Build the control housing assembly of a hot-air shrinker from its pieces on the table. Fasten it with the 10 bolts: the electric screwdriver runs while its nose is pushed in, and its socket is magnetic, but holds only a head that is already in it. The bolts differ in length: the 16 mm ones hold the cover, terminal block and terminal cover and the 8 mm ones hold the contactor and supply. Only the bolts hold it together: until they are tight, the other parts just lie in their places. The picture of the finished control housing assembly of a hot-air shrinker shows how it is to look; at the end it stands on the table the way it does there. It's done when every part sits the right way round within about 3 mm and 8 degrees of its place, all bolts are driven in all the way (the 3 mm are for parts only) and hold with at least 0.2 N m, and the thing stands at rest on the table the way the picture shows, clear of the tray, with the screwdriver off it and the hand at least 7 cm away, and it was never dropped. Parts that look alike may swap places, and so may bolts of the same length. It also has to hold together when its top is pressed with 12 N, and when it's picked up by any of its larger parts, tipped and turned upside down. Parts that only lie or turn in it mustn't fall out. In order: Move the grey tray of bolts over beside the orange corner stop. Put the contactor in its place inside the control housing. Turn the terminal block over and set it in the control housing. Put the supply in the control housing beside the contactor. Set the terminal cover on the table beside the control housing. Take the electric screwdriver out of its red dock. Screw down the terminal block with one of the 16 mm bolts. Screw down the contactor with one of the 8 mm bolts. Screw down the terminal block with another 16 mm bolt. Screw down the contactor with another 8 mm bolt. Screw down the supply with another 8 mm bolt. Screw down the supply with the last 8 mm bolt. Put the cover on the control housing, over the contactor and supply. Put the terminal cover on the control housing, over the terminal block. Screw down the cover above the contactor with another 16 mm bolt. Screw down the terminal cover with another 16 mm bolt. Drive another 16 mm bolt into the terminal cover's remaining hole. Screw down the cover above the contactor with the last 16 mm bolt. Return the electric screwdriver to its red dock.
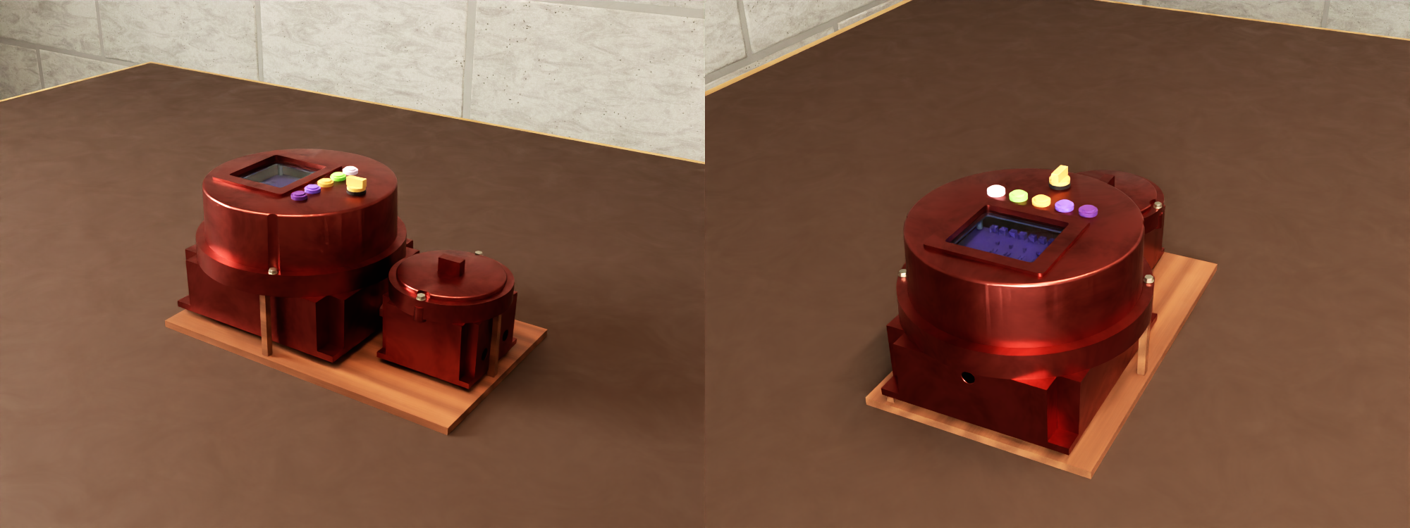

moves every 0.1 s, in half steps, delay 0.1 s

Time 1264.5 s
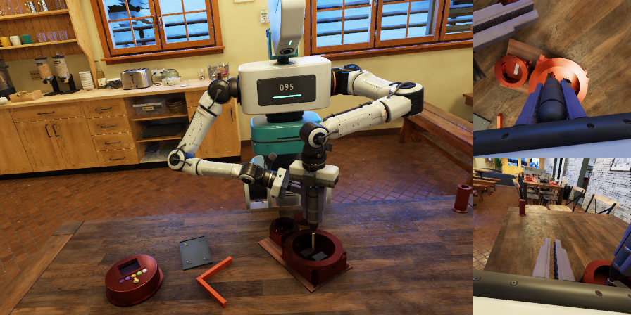C523 R561639481592527473472500404007e433618535 L544640450500600500584500447036e615561473

L500506500
L500508502
L500508500
hold
hold
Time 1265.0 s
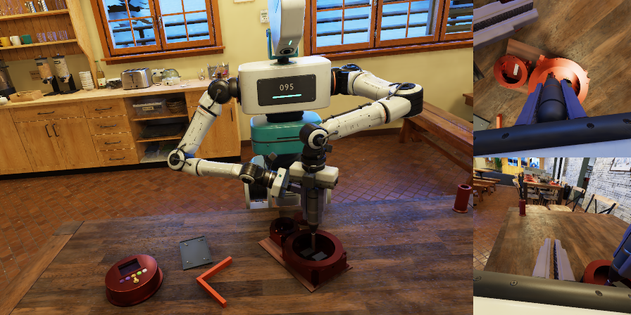C523 R561639481592527473472500404007e433618535 L544641450500600500584500447036e615561473

hold
hold
L500506500
hold
hold
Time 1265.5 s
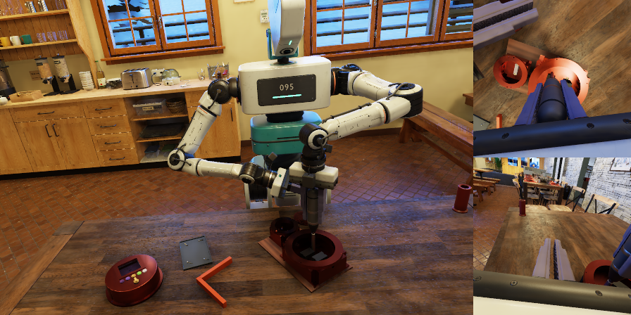C523 R561639481592527473472500404007e433618535 L544641450500600499584499446036e615561473

hold
hold
hold
hold
hold
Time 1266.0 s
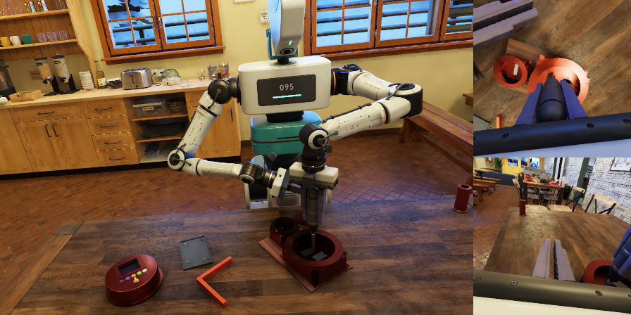C523 R561639481592527473472500404007e433618535 L544641450500600500585500447036e615561473

hold
hold
hold
hold
hold
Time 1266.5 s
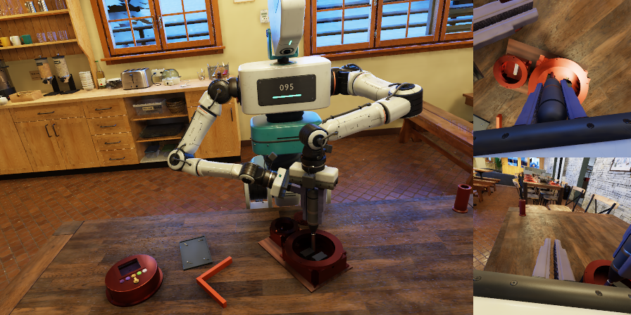C523 R561639481592527473472500404007e433618535 L544641450500600500584500447036e615561473

hold
hold
hold
hold
hold
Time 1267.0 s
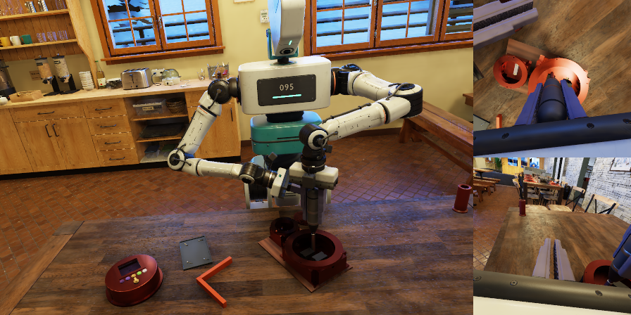C523 R561639481592527473472500404007e433618535 L544641450500600500584500447036e615561473

hold
hold
hold
hold
hold
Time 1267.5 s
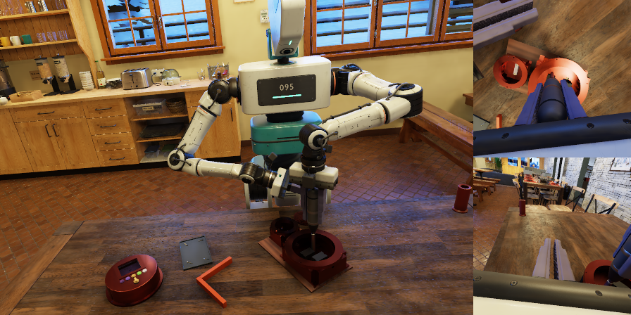C523 R561639481592527473472500404007e433618535 L544641450500600500584500446036e615561473

hold
hold
hold
hold
L500506500
